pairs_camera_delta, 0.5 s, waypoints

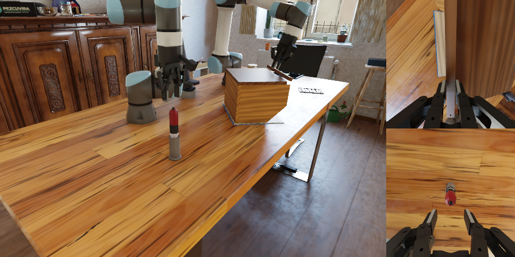R -71 -117 810, 0 90 43, -59 34 -73, 52. L 430 -329 1274, -32 86 39, -95 -26 -20, 16. Camera 489, 1 -90 -43

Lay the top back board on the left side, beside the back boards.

L: position x=-4 y=+10 z=+6 rotation rx=-0.2 ry=+0.7 rz=-1.6 grip=-16
